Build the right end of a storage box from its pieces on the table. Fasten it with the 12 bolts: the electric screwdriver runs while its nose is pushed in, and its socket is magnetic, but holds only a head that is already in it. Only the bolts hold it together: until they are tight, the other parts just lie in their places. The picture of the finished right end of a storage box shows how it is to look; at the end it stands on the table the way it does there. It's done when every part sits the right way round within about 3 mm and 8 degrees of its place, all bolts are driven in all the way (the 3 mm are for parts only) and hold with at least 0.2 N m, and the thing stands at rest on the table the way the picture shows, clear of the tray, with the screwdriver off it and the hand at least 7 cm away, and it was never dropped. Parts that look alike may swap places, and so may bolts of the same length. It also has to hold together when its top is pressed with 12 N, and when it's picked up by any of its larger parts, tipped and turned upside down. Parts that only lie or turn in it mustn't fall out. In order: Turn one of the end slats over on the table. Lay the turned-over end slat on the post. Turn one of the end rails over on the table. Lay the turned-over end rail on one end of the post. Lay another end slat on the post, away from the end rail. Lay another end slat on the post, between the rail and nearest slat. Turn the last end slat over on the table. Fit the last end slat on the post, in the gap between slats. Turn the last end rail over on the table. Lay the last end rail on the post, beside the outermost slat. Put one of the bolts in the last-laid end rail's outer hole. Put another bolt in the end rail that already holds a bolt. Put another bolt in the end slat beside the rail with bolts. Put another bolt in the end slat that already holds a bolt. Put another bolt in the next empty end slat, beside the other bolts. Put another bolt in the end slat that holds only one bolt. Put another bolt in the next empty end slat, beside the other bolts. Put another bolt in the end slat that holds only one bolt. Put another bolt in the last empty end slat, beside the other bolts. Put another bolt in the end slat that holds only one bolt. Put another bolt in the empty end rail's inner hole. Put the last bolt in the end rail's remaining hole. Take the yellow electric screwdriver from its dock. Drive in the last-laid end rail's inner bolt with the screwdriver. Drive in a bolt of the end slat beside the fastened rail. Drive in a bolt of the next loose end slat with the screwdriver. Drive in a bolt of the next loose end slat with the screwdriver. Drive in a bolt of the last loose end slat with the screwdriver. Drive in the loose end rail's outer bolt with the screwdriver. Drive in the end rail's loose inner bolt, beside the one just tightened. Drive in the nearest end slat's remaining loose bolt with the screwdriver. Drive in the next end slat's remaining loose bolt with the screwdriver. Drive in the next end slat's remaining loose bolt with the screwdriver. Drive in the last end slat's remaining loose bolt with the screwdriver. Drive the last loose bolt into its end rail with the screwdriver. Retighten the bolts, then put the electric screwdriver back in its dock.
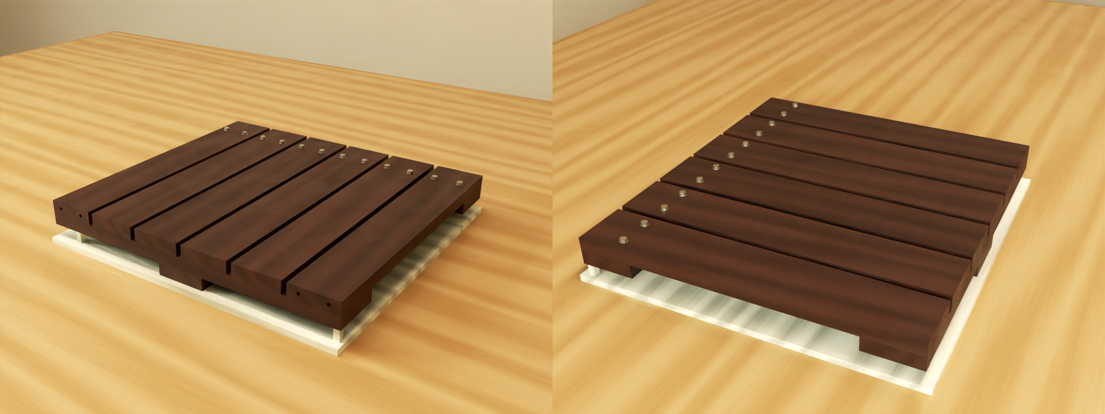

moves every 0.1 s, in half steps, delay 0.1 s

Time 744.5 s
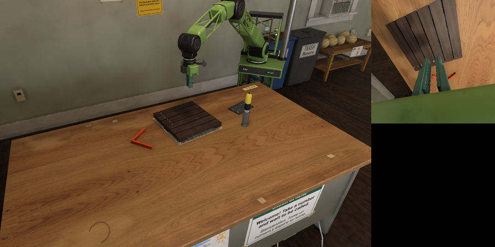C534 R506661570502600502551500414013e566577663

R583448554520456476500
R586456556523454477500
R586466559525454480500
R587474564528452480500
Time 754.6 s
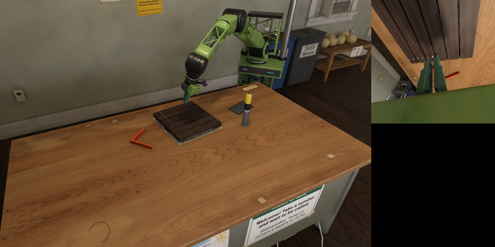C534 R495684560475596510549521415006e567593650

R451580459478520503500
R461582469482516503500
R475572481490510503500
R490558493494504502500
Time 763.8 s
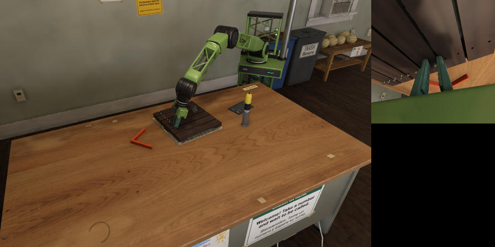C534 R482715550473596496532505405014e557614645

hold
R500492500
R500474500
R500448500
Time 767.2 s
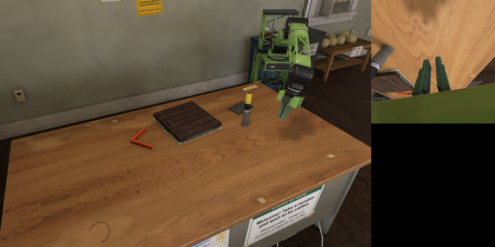C534 R623690531476596487563505422013e662604649

hold
hold
hold
hold
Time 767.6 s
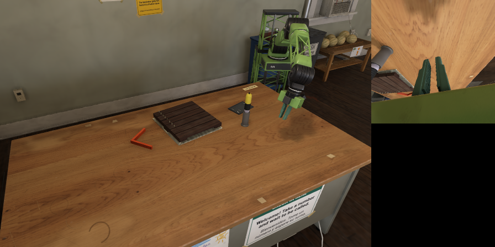C534 R622690531476596487563505422013e661604649

hold
hold
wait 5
R498496501
R496476508504496502500
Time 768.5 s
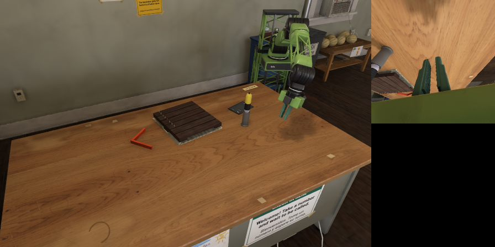C534 R623690531476596487563505422013e662604649

R493454515508492504504
R489430520511490505500
R486414525513488505500
R485404530516486506500
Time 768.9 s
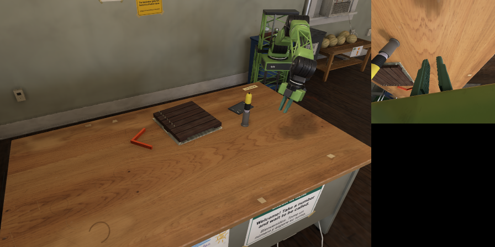C534 R621679534474596492567512427017e662600651

R484402533517484507500
R481406538520482508500
R478408545525480507500
R472416554530476508504
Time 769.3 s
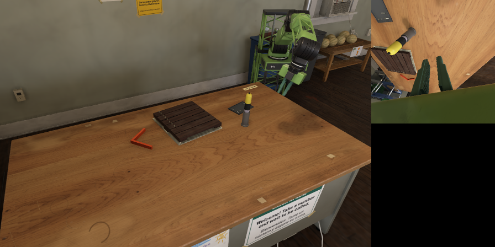C534 R617657542470595501575525439017e662594654

R469420564534470510500
R466428573539466509500
R465442576545464508500
R462462578546464506500
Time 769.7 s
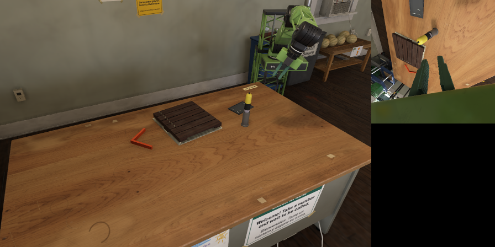C534 R610640557461591518584542467021e661589658

R463478575546466506504
R461496577547466504500
R462518574548466503503
R461534577549468500500
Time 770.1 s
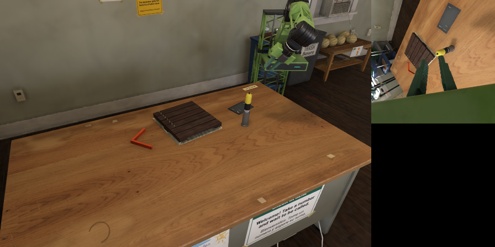C534 R602637573451580536587550506028e660582662

R466550573548470498500
R467562567548472498500
R470568565545474498504
R471580560539478497500
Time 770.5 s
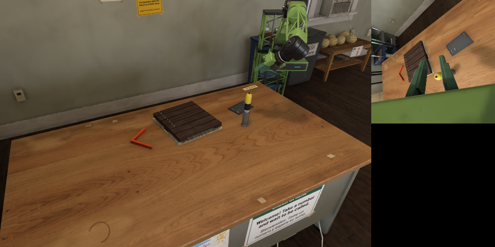C534 R594648589443565549581540542032e659577665

R473584556535480495500
R477586548533482494500
R480588541529484496500
R484590536525488497500
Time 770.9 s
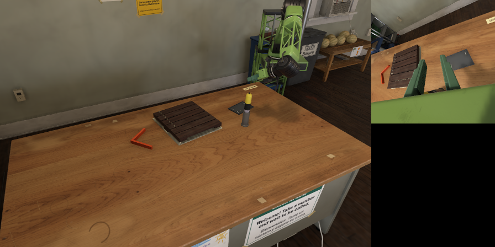C534 R588666600436553556575524562032e657580664

R486596532522490497503
R490596527519492496500
R490594524518492497500
R489594522518492497500
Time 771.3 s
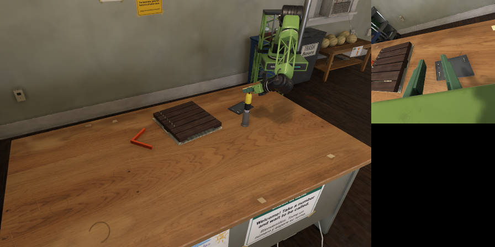C534 R585687607433545559570511571035e654589659

R489596520517492496500
R492590513512494496500
R496580505509496499500
R500562500506498498500
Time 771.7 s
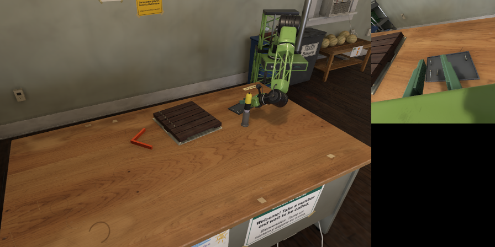C534 R583707611431540561566501575035e651601653

R502542496
R502518496
R500506497
hold
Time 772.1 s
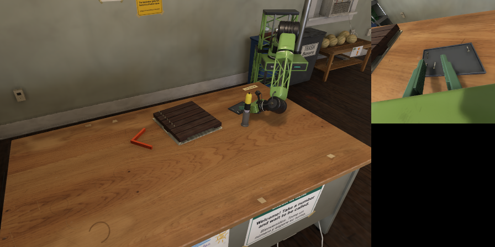C534 R584715610431539561566499575035e650609650

hold
hold
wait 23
R500500500500500500493
R498502501
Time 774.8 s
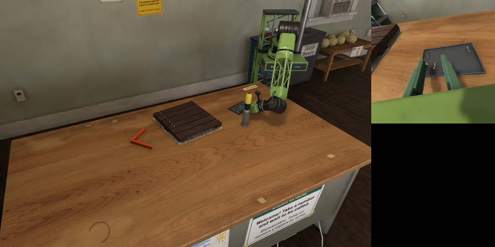C534 R584715610431539561566499575035e650609650

R497506502500500500488
R494508502
R492510503501500502495
R493510505
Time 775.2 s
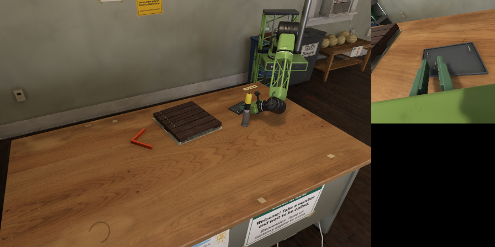C534 R583716610431539561566499575016e650609650

R493510505
R494508502
R497510500
R500510500
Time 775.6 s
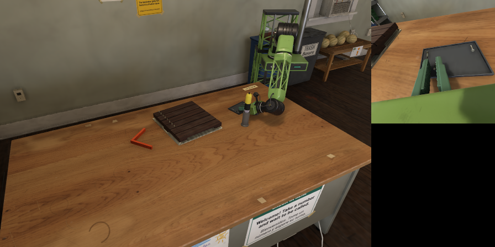C534 R581718611431538561566499575014e649611650

R501508502498500501503
R500508500
R500506500
R500506500500500500496
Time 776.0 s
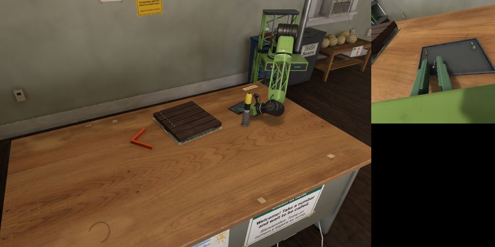C534 R582720611431538561566500575017e649612649

R500506500
R500506500
R500500500
hold
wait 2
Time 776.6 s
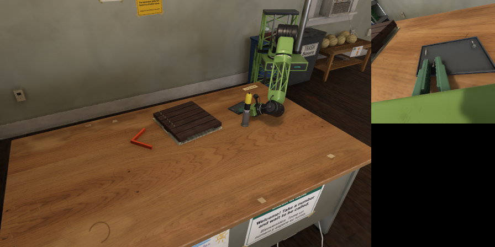C534 R582721611431538561566500575013e649613649

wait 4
R502500503
R506500505
R506502505
R504504502
R501506502
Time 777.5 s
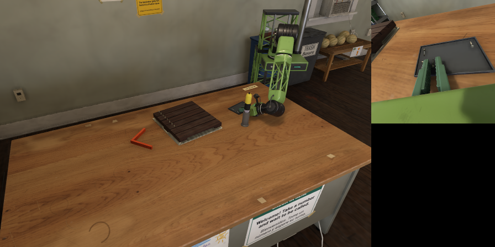C534 R582721612430538561566500575013e649612649

R500500500
hold
hold
hold
hold
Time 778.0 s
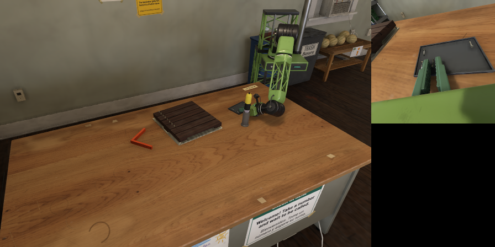C534 R583721612431538561566500575013e649612649

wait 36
R501500502500500500487
R501502502
hold
hold
